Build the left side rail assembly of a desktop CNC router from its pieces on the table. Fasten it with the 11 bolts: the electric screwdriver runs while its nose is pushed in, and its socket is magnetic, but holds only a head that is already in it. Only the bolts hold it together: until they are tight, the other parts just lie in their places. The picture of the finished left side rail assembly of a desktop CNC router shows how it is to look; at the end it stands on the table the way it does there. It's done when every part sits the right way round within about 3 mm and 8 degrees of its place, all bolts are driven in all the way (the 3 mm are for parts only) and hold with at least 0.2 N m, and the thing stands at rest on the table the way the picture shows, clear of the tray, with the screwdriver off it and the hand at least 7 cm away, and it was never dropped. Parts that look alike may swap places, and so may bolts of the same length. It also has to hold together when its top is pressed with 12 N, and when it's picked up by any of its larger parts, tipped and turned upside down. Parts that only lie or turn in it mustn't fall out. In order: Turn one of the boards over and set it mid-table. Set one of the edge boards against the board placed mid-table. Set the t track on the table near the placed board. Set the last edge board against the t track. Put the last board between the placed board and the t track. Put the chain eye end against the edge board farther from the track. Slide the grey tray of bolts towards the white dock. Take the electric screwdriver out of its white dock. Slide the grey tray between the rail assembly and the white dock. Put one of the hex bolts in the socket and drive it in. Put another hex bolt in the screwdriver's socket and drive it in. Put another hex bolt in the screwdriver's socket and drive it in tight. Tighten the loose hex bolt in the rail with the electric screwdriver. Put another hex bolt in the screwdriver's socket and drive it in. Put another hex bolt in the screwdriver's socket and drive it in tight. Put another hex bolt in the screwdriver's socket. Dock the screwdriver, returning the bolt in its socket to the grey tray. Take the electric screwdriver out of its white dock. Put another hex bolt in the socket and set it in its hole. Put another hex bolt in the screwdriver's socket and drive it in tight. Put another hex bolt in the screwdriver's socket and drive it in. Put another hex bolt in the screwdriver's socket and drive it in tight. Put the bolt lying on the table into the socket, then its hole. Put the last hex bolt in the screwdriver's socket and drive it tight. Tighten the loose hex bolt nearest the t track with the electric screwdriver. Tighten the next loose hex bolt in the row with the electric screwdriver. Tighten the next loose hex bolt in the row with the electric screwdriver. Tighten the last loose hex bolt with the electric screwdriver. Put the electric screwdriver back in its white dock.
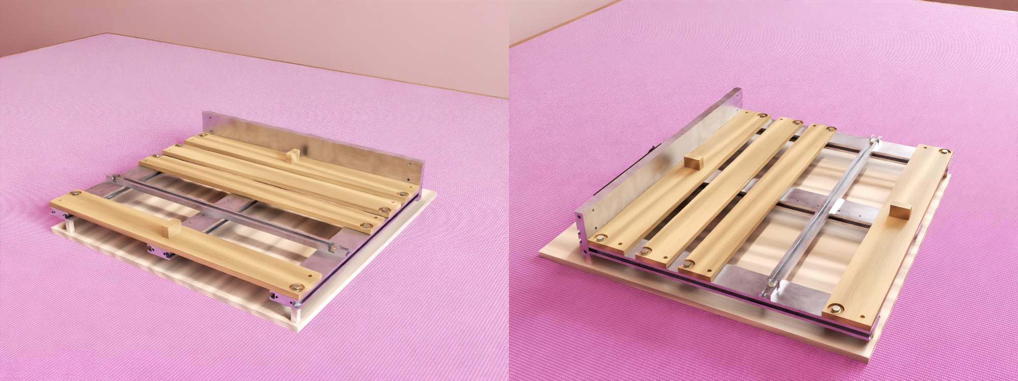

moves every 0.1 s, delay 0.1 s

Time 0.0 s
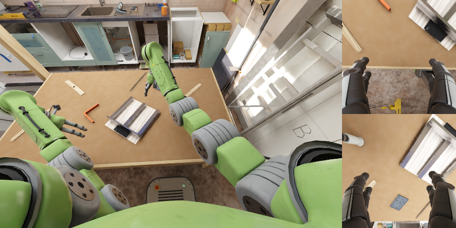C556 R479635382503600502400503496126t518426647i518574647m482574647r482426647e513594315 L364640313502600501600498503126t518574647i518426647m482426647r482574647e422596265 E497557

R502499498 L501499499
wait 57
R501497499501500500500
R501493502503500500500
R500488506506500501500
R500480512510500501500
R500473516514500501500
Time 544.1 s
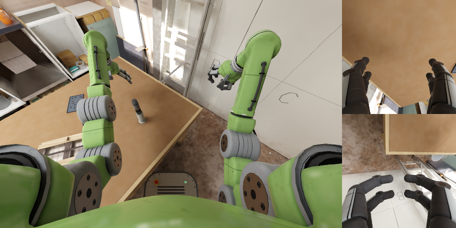C558 R557603363489591540421468552020t518482631i518518631m482518631r482482631e554595279 L418624390497599511404500473126t518574647i518426647m482426647r482574647e435584307 E500558

hold
hold
hold
hold
hold
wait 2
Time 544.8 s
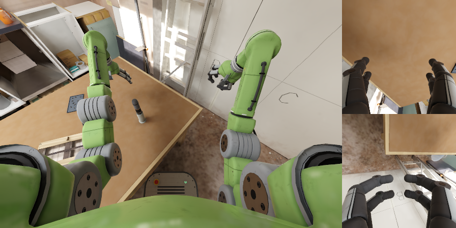C558 R558603363489591540421468552020t518482631i518518631m482518631r482482631e555595279 L418624390497599511404500473126t518574647i518426647m482426647r482574647e435584307 E500558

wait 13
L496500498501496500500
L490502497503489499500t500499500i500502500m500502500r500498500
L479505496505479498500t500493500i500505500m500505500r500495500
L469507495507469496500t500495500i500505500m500505500r500495500
L462510493509462495500t500496500i500505500m500505500r500495500
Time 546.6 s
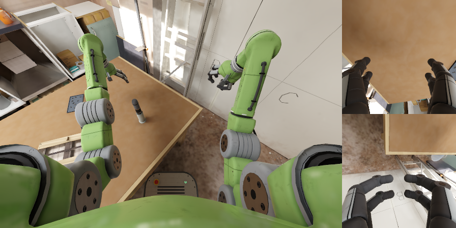C558 R558603363489591540421468552020t518482631i518518631m482518631r482482631e555595279 L411626389496599515413504452123t518569647i518430647m482430647r482570647e433586305 E500558

L458511492511458494500t500498500i500505500m500505500r500495500
L457511493512457492500t500498500r500496500
L458512494512458490500t500498500
L458512494513458489500t500501500i500502500m500502500r500498500
L459512494513458488500t500496501i500508502m500508502r500492502
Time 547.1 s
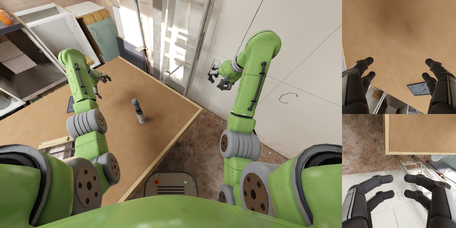C558 R558603363489591540421468552020t518482631i518518631m482518631r482482631e555595279 L387632385494595531475528408114t518566647i518436647m482436647r482564647e426592297 E500558

L458511493513459487500t500491502i500516502m500515502r500485502
L457511492514459485500t500487502i500519502m500519502r500481502
L457511493515460484500t500502498i500493498m500494498r500507498
L458511495515461483500m500487498r500513498
L458511496515462481500
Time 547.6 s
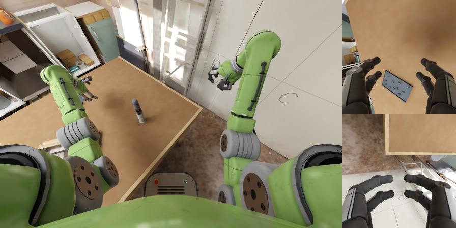C558 R558603363489591540421468552020t518482631i518518631m482518631r482482631e555595279 L363639381490588547554545429097t518559648i518446648m482446648r482554648e418597291 E500558

L458510496516463480500i500494499
L457510497517463478500t500502500
L457510498517464477500
L460510498516467478500t500500501
L465510497515471480500t500499500
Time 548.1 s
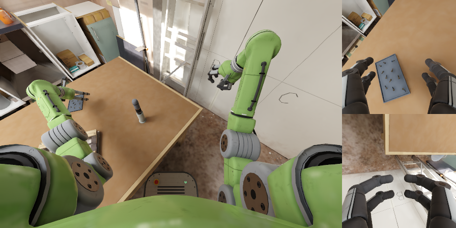C558 R558603363489591540421468552020t518482631i518518631m482518631r482482631e555595279 L341646379486577563597522495114t518565646i518436647m482436647r482564647e407597288 E500558

L474507497512478484500
L483503498508486489500
L492500499504493495500
hold
hold
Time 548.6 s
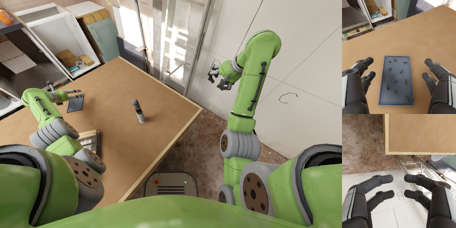C558 R558603363489591540421468552020t518482631i518518631m482518631r482482631e555595279 L330650379483570569597499526112t518564646i518436647m482436647r482564647e400595288 E500558

hold
hold
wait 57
L500500499
L499502498
L499506498
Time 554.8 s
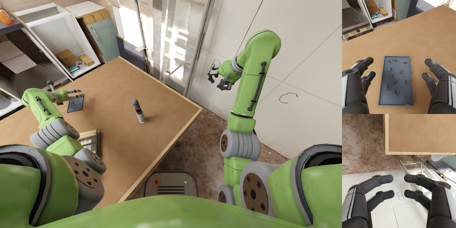C558 R558603363489591540421468552020t518482631i518518631m482518631r482482631e555595279 L330650379483570569597499525112t518564646i518436647m482436647r482564647e400595288 E500558

L499511498500499500500e499509501
L499515498
L500515498e499513500
L500513498
L501512497
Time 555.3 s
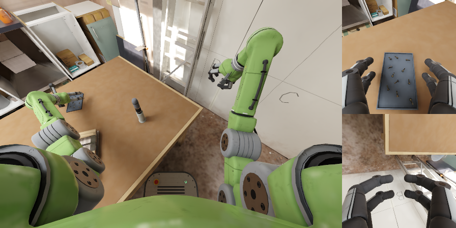C558 R558601363489591540421468552020t518482631i518518631m482518631r482482631e555593279 L329655378482570569597499526112t518564646i518436647m482436647r482564647e399598288 E500558

L500508497
L500506497
L500503498
hold
hold
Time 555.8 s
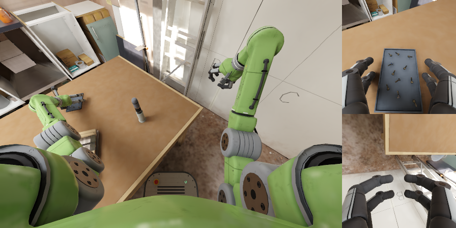C558 R558600363489591540421468552020t518482631i518518631m482518631r482482631e555593280 L329659378482570569597499526112t518564646i518436647m482436647r482564647e399599288 E500558

L502501499500500500500
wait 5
Lt500495500i500504500m500504500r500496500
Lt500490500i500510500m500509500r500491500
Lt500489500i500512500m500512500r500488500
Lt500491500i500511500m500512500r500488500
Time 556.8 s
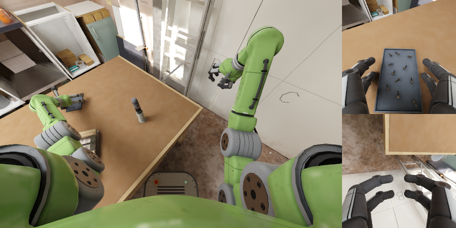C558 R558600363489591540421468552020t518482631i518518631m482518631r482482631e555593280 L329659378482570569597499526099t518557646i518442647m482440646r482560647e399600288 E500558

Li500505500m500506500r500495500
Lt500496500i500504500m500506500r500500501
Lt500506501i500504500m500505501r500494501
Lt500500501i500513500m500514501r500485501
Lt500492501i500521499m500523500r500475499
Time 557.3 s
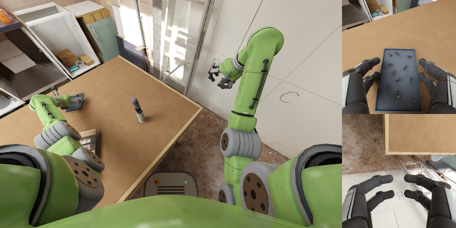C558 R558600363489591540421468552020t518482631i518518631m482518631r482482631e555593280 L329659378482570569597499526086t518553647i518452647m482447646r482555647e399600288 E500558

Lt500486501i500522498m500527499r500471499
Lt500490500
Lt500504499i500483501m500503500r500495500
hold
L501505498m500495499r500502499
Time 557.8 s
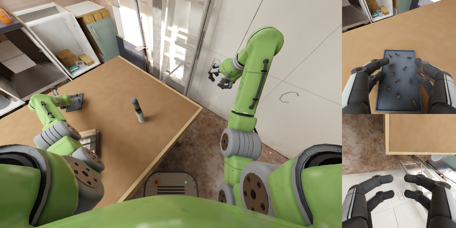C557 R558600363489591540421467552020t518482631i518518631m482518631r482482631e555593280 L329658378481570569596500526064t518545647i518464647m482455647r482547647e398599289 E500558

Lm500495500r500503500
L502504498m500494500r500503500
L502503498
Lm500496500r500503500
Lm500498500
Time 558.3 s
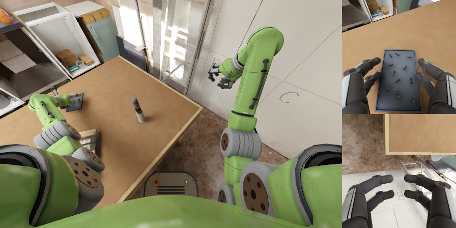C558 R558600363489591540421468552020t518482631i518518631m482518631r482482631e555593280 L329658378482570569596499526081t518549647i518452647m482449647r482548646e399599288 E500558

Lm500501500
Lm500502500r500503500
hold
Lm500502500
Lm500502500r500503501e500496501
hold
Lm500503501
hold
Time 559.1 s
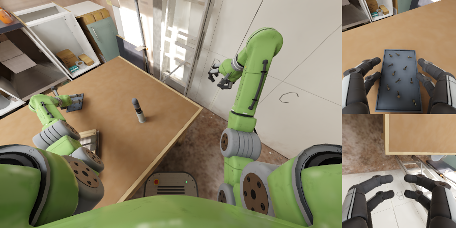C558 R558601363489591540421468552020t518482631i518518631m482518631r482482631e555594280 L329659378482570569596499526081t518549647i518452647m482450646r482549647e398599289 E500558

Lr500503500
Lm500502500
hold
Lm500502500
hold
Lm500502500
hold
Lr500502500
hold
hold
Lm500503500
Lm500503500
Lm500503499
hold
hold
hold
hold
Lm500500501
hold
hold
Lr500502500
Lr500502499
hold
hold
Lm500500501
Lm500500501
Lm500500501
Lm500501500r500502501
hold
Lm500501499r500501501
hold
hold
Lm500501500
Lm500502500
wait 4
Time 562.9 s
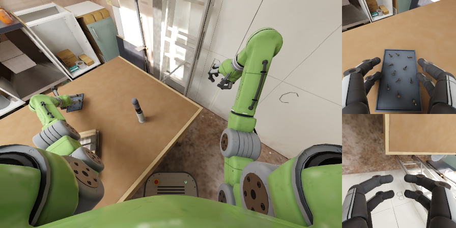C558 R558601363489591540421468552020t518482631i518518631m482518631r482482631e555594280 L329659378482570569597499526081t518549647i518452647m482451647r482549647e398599289 E500558

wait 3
Lm500502501
hold
hold
Lt500504500i500496500m500499501r500505501
L502502499t500508500i500492500m500493500r500510500
Lm500492500r500511500e501505500
L502501499m500493500r500508500
L502499499m500496500r500501500e501506500
L502501499r500497500
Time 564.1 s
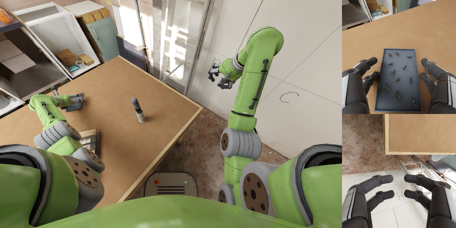C558 R558600363489591540421468552020t518482631i518518631m482518631r482482631e555593280 L329659377482570569597499526096t518556647i518444647m482443647r482560647e399599288 E500558

L502503499m500498499
L501504499m500499499
L501505499r500498500
hold
L501505498r500497500
hold
Lm500501500r500496500
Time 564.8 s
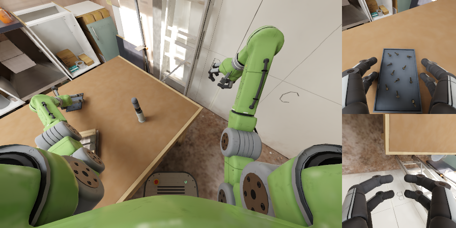C558 R558600363489591540421468552020t518482631i518518631m482518631r482482631e555593280 L329659378482570569597500526097t518556647i518444647m482442646r482558646e399600288 E500558

L501505498
hold
Lr500495501
hold
Lm500502501
Lr500494502
hold
Lr500493502
Lr500493501
Lm500503501
hold
Lr500493501
Lm500503500
hold
hold
hold
Lr500493501
Lm500504501
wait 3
Lr500492501
hold
Lr500492501
Lm500505501r500493501
Lr500493500
hold
Lm500505500
hold
hold
Lr500495501
hold
Lr500496501
Lm500504501
hold
Lr500496501
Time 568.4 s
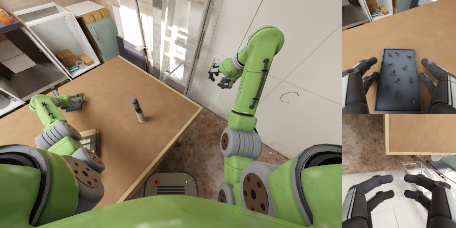C557 R558600363489591540421468552020t518482631i518518631m482518631r482482631e555593280 L329659378482570569597499526097t518556647i518444647m482444647r482555647e399600289 E500558

Lr500497501
hold
Lt500499500m500503501
L503506499t500494501i500507501m500509501r500491501
L504506499t500488500i500516500m500517500r500483500
L506506500t500484500i500524500m500526500r500475500
L507506501499501500500t500504499i500495499m500501500r500501500
L510506501499504499500m500499500r500504500
L513507502498506499500m500501500
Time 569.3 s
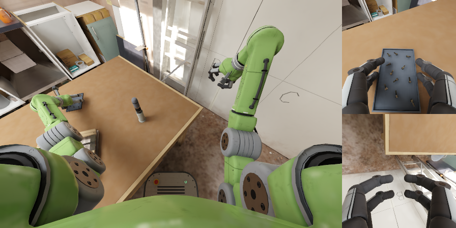C557 R558600363489591540421468552020t518482631i518518631m482518631r482482631e555593280 L330659378482570569597500525076t518548647i518456648m482443646r482550647e400601288 E500558

L516507502498507500500m500505501r500507500
L518507502498507500500m500509502r500509500
L518507502499507499500m500514502r500509499
L515507502499506498500m500516503r500506499
L513507502499504498500m500522503r500506499
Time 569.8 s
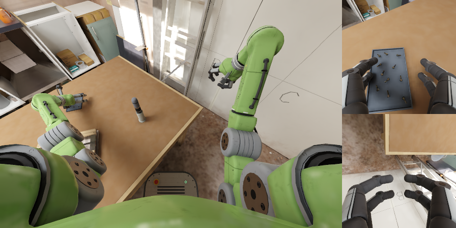C557 R558600363489591540421468552020t518482631i518518631m482518631r482482631e555593280 L336658379489571570599500515093t518554646i518446647m482430643r482554647e401601289 E500558

L512507502499503499500m500528504
Lm500532504
Lm500535504
Lm500538503
Lm500540503
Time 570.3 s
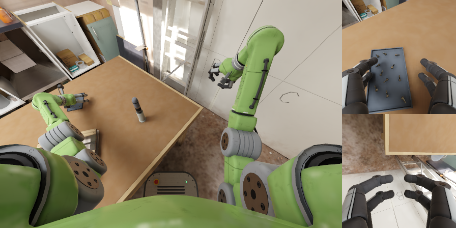C557 R558600363489591540421468552020t518482631i518518631m482518631r482482631e555593281 L338658380491572569599501512093t518555646i518445647m482431643r482555646e401601289 E500558

Lm500541502
Lm500542501
Lm500543500r500503500
Lm500544499r500502500
Lm500543498r500501500
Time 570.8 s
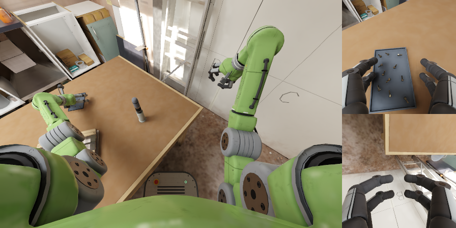C557 R558600363489591540421468552020t518482631i518518631m482518631r482482631e555593281 L337658380490572569599502512093t518555646i518445647m482438645r482558646e402601289 E500558

Lm500543498
Lr500498500
Lr500497500
Lm500529497
Lm500526498r500498500
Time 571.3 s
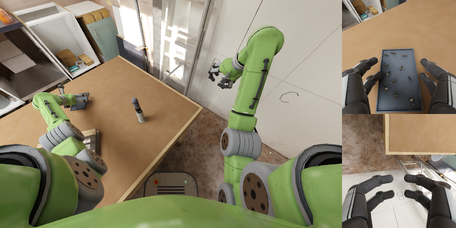C557 R558600363489591540421468552020t518482631i518518631m482518631r482482631e555593280 L337658380490571569599503512093t518555646i518445647m482454647r482556646e402601289 E500558

Lm500523498
Lm500520499
Lm500518499
Lm500516500r500497501
Lm500513500
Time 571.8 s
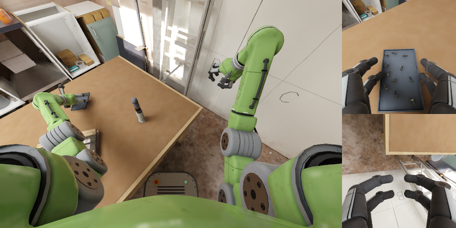C557 R558600363489591540421468552020t518482631i518518631m482518631r482482631e555593280 L338658380490571569599503512093t518555646i518445647m482457647r482557646e401601289 E500558

Lm500511501
Lm500508501r500496501
Lm500506501r500495501
Lm500504501
Lm500502501
Lm500500501
Lm500498500r500496500
Lm500496500r500496500
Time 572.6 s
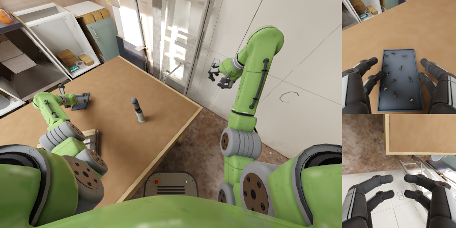C557 R557600363489591540421467552020t518482631i518518631m482518631r482482631e554593281 L338658380490571569599502511093t518555646i518445647m482455648r482555647e401601289 E500558

Lm500494500r500496500
Lm500493501
Lm500492501r500497500
Lm500491500
Lm500490500r500498500
Lm500489500
hold
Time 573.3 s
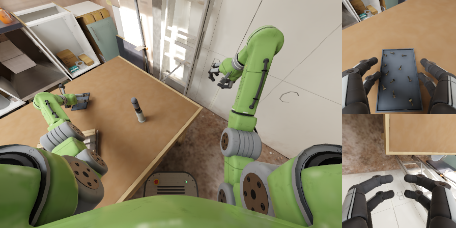C557 R557600363489591540421467552020t518482631i518518631m482518631r482482631e554593280 L338658380491572569599501512093t518555646i518445647m482446647r482554646e401601289 E500558

Lm500500499r500498501
hold
hold
Lm500501500
Lr500499501
Lm500502500
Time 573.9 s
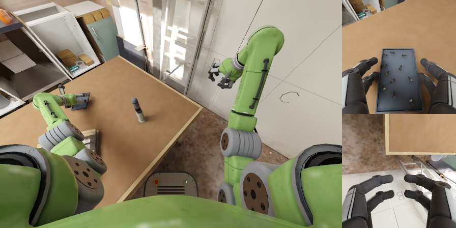C557 R558600363489591540421467552020t518482631i518518631m482518631r482482631e555593280 L339659380493571570599499511093t518554646i518445647m482443646r482554646e401601289 E500558

hold
Lm500502501
Lm500503501
hold
hold
hold
Lm500503501
Lm500504501
hold
hold
hold
Lm500504500
Lm500505500
hold
hold
hold
Lm500504501
hold
hold
hold
hold
Lr500498501
hold
hold
hold
hold
hold
Lm500503500
hold
hold
hold
Lm500503501
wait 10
Lr500499500
hold
hold
hold
hold
hold
Lm500502500
hold
hold
hold
Lr500499501
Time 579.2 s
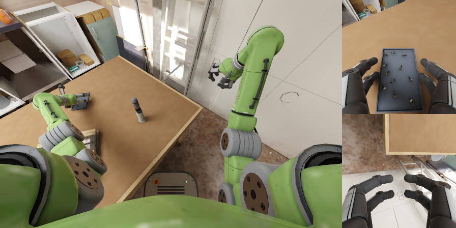C557 R558600363489591540421468552020t518482631i518518631m482518631r482482631e555593280 L338659380492571570599500512093t518555646i518445647m482445646r482555646e401601289 E500558

hold
L502506498
L502505498
L502504498
L502503498r500499501
hold
L503503498
L505503499500501500500
L507503499
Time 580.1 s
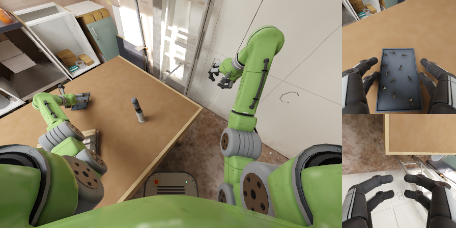C558 R558600363489591540421468552020t518482631i518518631m482518631r482482631e555593280 L339659380493572569599499511093t518555646i518445647m482445646r482554647e401601288 E500558

L509503500499502500500r500501500
L511503500r500502499
L513504501499502500500m500507501r500504499
L514504501499503500500m500510502r500505499
L514504500499504500500m500514502r500506499
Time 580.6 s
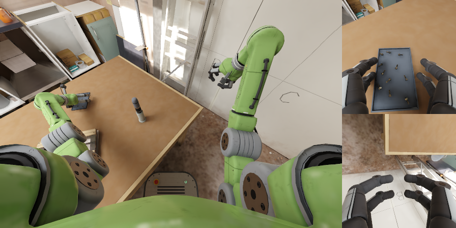C558 R558600363489591540421468552020t518482631i518518631m482518631r482482631e555593280 L342659380494572569600499509093t518555646i518445647m482437645r482551647e403602288 E500558

L514505500499504499500m500518503
L513505500499504498500m500519502r500501500
L513504500499504498500m500524503r500500501
L513504500499504498500m500528503
L512504500500503498500m500531503r500501500
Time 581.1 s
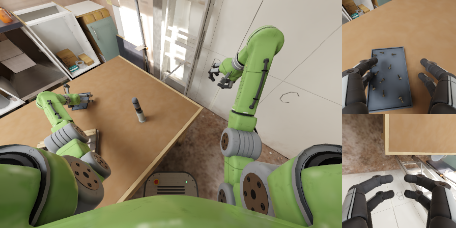C557 R558600363489591540421468552020t518482631i518518631m482518631r482482631e556593280 L346658381497573568600501503093t518555646i518445647m482431644r482554647e405602288 E500558

L511505500500502498500m500534503
Lm500536502
Lm500538502r500503500
Lm500540501
Lm500540501
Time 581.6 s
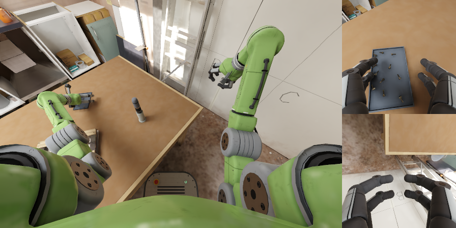C557 R558600363489591540421468552020t518482631i518518631m482518631r482482631e555593280 L348658381499573569600501501093t518555646i518445647m482435645r482554647e406603288 E500558

Lm500540500
L507505500m500540499
Lm500540498
Lm500541498r500499500
hold
